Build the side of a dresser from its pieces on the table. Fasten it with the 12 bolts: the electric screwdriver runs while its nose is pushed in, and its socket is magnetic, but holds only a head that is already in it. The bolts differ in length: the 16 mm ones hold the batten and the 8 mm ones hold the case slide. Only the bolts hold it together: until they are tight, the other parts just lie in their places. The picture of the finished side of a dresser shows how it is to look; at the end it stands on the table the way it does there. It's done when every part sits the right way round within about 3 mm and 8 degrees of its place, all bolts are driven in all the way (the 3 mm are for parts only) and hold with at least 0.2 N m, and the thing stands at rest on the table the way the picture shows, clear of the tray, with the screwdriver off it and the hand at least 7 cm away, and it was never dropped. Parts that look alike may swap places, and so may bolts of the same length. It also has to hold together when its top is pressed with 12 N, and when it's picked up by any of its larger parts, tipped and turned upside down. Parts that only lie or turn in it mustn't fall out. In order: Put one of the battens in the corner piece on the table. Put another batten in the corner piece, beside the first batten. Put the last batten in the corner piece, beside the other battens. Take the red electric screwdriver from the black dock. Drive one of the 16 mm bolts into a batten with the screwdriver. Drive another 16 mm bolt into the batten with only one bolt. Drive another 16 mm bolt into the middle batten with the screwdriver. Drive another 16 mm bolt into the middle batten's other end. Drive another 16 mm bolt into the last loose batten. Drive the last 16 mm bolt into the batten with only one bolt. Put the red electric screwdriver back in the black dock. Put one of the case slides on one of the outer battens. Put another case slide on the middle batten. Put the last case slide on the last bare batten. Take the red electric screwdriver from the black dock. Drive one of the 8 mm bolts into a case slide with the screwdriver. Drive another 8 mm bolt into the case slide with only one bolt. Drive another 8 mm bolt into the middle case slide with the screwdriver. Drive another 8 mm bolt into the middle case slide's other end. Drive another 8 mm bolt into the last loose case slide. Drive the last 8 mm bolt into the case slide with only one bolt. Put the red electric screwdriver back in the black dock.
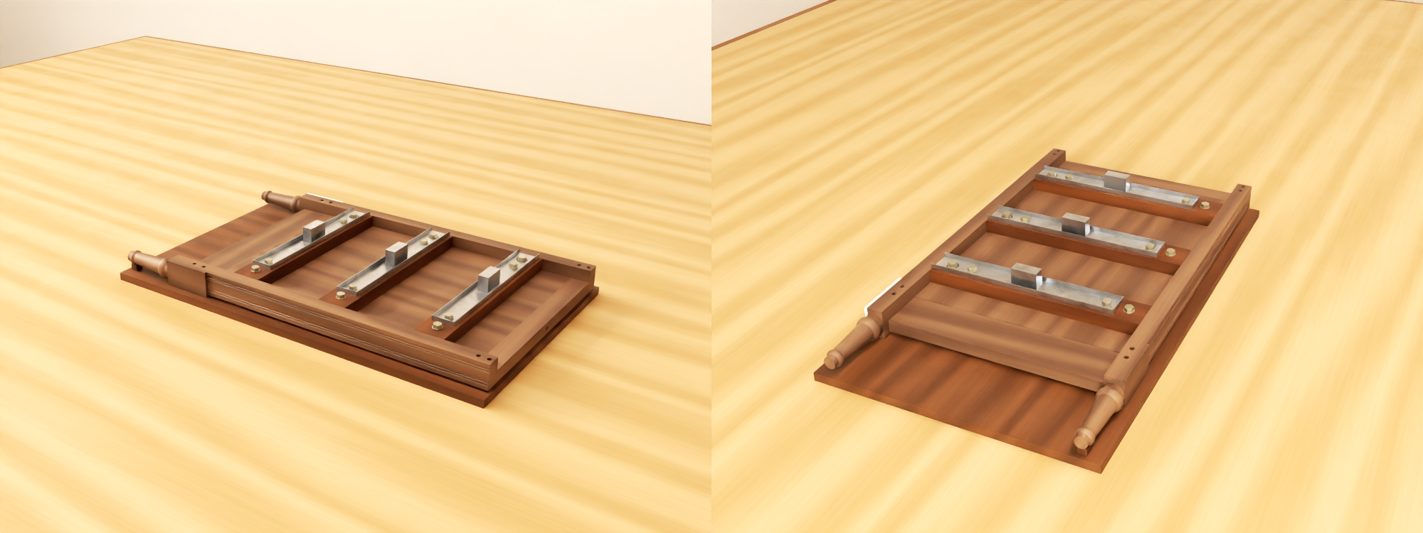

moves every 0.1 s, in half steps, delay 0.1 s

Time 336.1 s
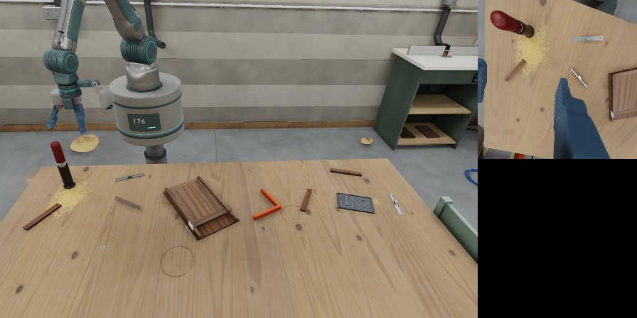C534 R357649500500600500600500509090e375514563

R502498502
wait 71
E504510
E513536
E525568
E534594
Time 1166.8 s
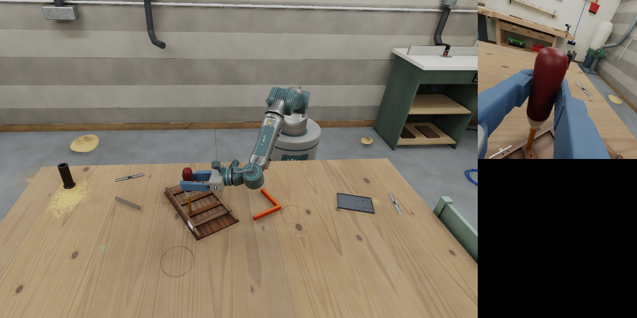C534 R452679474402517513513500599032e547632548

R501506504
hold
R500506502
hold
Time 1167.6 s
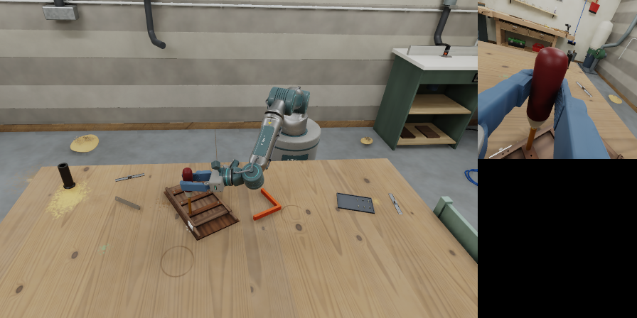C534 R452679474402517512513501599032e547632548

R500506502
hold
hold
R502506502
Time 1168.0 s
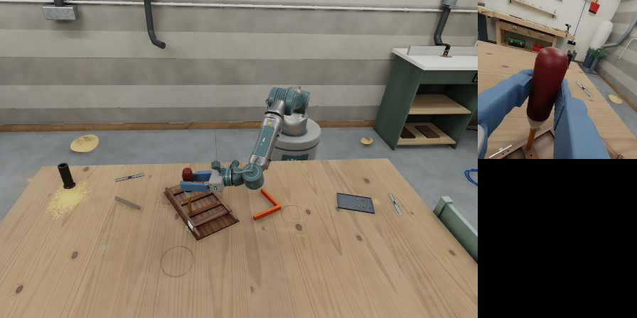C534 R452679474402517512513500599032e547632548

hold
hold
R500506502
hold
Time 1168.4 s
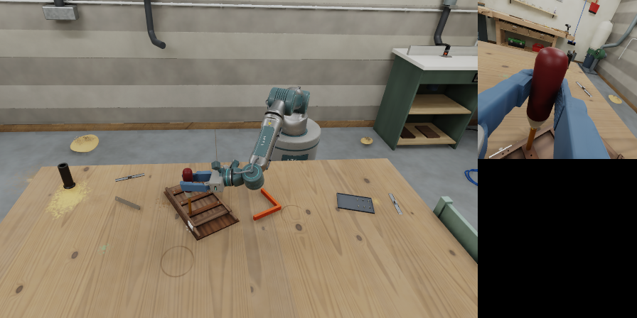C534 R452680474402516513513500599032e547633548

hold
R502506504
hold
R500506502
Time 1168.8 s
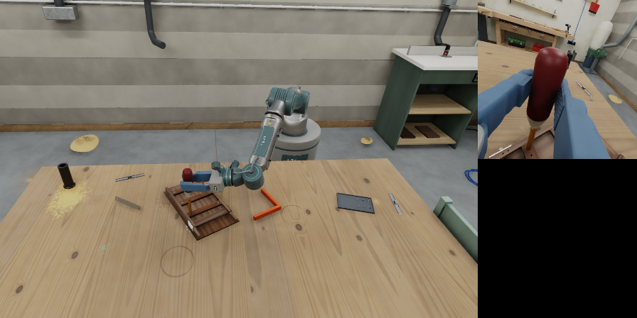C534 R452680474402516512513501599032e547632548

R500506502
hold
hold
R502506502
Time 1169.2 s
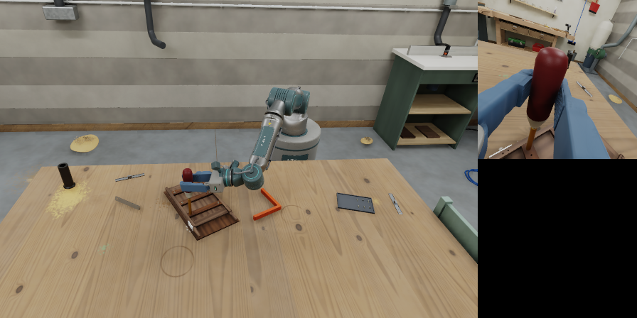C534 R452680474402517512513500599032e547633548

hold
hold
R501506504
R500506504
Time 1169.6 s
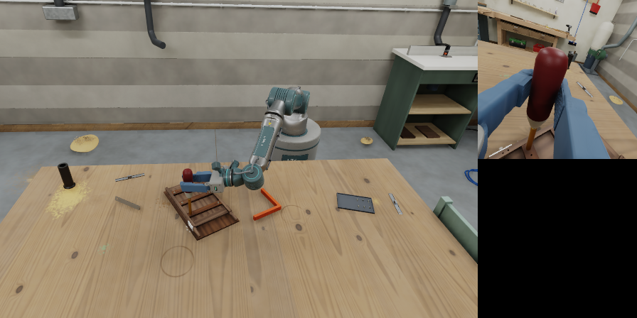C534 R452680474402516512512500599032e547632548

hold
R500506502500500500500
hold
hold
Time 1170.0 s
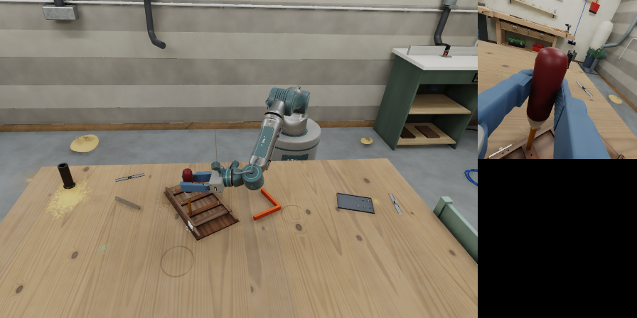C534 R452680474402517512513500599032e547633548

R502506504
hold
hold
hold
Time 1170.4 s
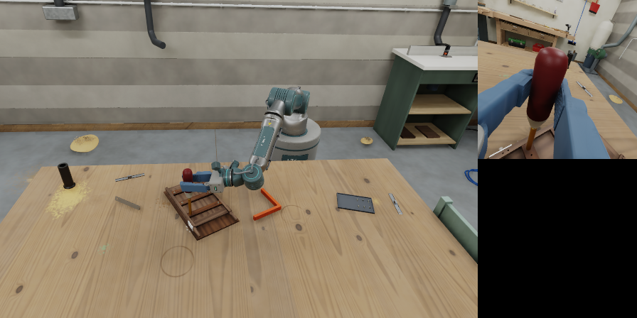C534 R452680474402517512513501599032e547633548

hold
R500508502
hold
hold
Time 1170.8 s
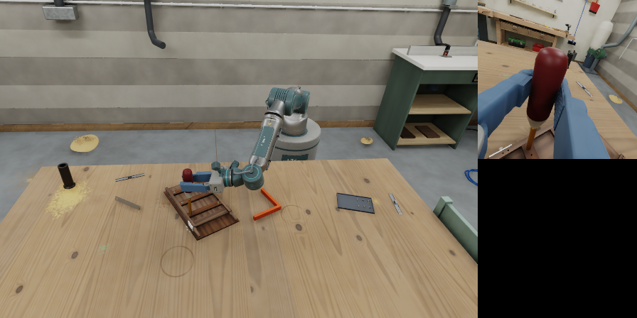C534 R452680474402517512513500599032e546633548

hold
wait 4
R502504502
R502502502
R500500502
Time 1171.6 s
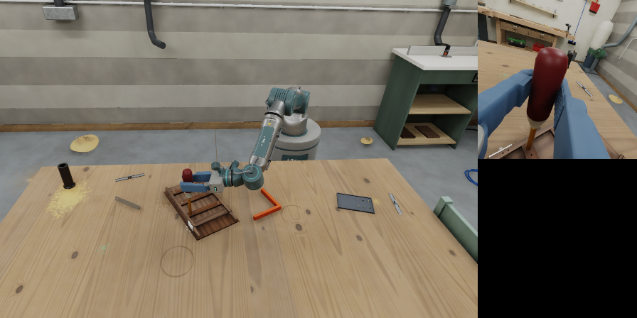C534 R452680474402517512513500599032e547633548

R499500504
R495500505498500496500
R489500505497500492500
R484502504498500488500
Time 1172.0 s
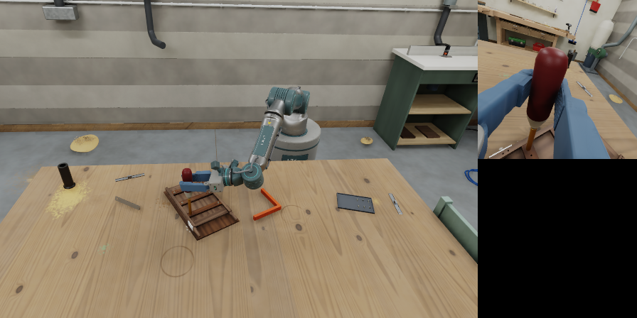C534 R451680474402518512512500599032e546632548

R482504504498500486500
R481506506498500484500
R479508507498500484500
R479508507498500482500
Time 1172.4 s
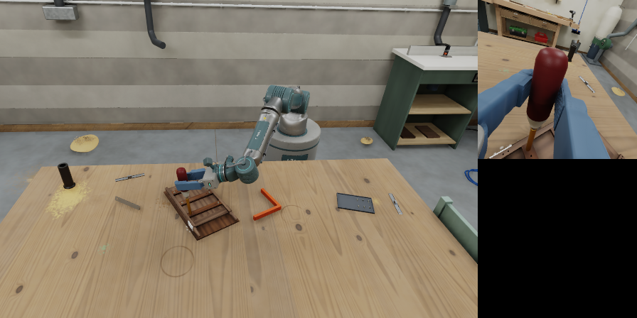C534 R446680474405530512513500599032e543631550

R478508505498500482500
R479508507498500484500
R481508507496500484500
R485506506496500486500
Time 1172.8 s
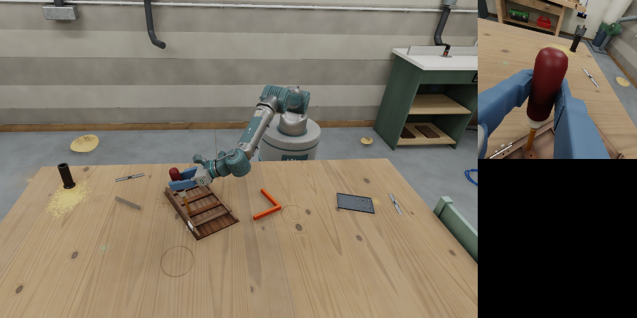C534 R442682475410542511513500599032e540631551

R488504504498500488500
R490502503499500490500
R492498503497500492500
R494490503497500494500
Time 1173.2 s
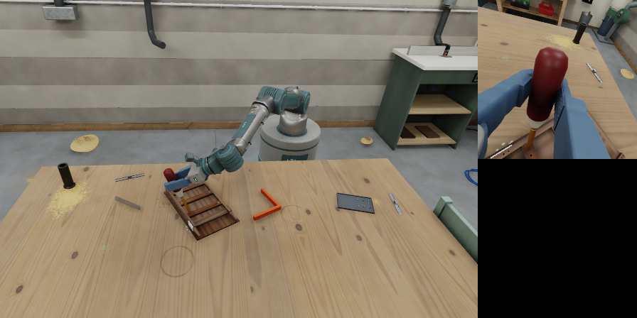C534 R439684475414551511513500599032e537633552

R496480502498500496500
R497480504
hold
hold
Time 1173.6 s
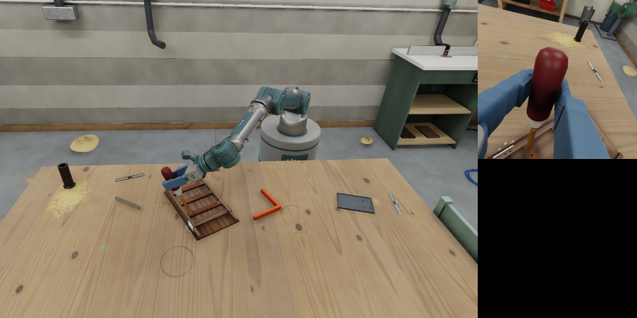C534 R437682475416553510513501599032e536634552

R502494504500500500500
hold
hold
hold
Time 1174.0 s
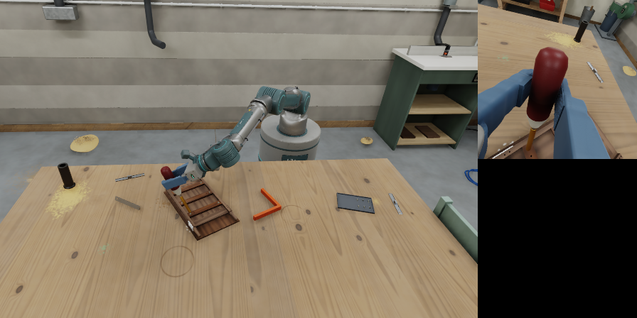C534 R437682476416553510513501599032e536634552

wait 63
R502492504500500498500
R502482504499500496500
R501472506
R496468517498504502500
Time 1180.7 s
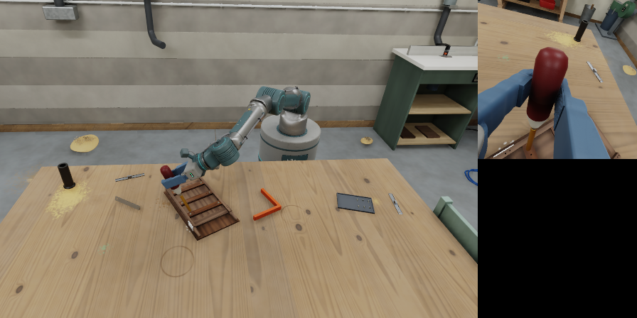C534 R437679476417555510513500599032e535633553

R490468530501506506500
R482462543501508510500
R476454554502510514500
R470450564504512513500
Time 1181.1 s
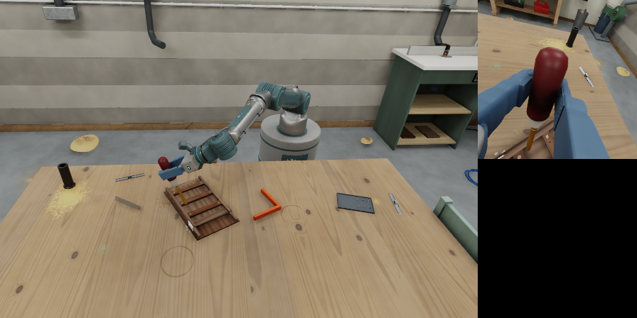C534 R433674482415550515517500599032e535630555

R464450572505512515500
R458450576503512516500
R458452575504512516500
R458452572504512516500
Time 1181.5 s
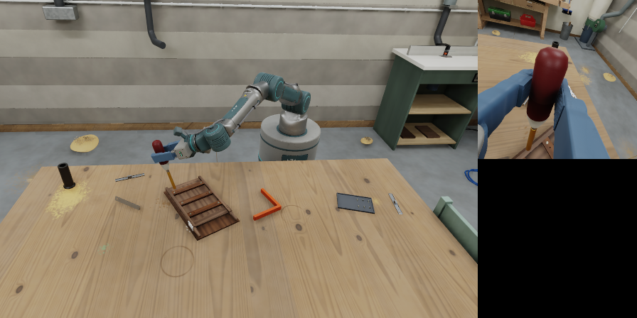C534 R425664496411540523525500597032e533622560

R457454570504510515500
R456456571505508515500
R457456570504508513500
R457456569502508514500
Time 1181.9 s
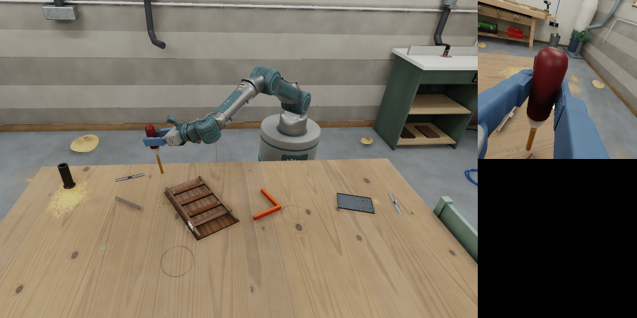C534 R414655513409528531533499595032e529616567

R459458565503508516500
R464462560503506514500
R472468549504506511500
R478474538503504507500
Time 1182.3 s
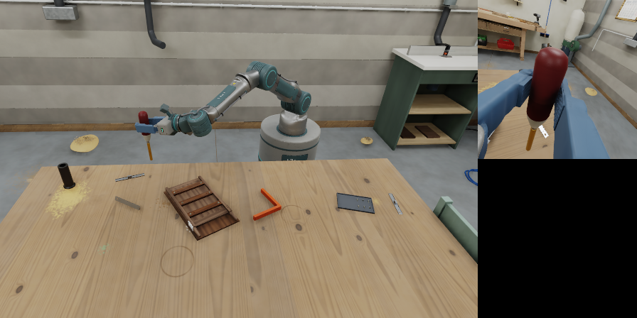C534 R406648523409520536536500593032e526614571

R483484526
R492490516
R499492507499500503500
hold
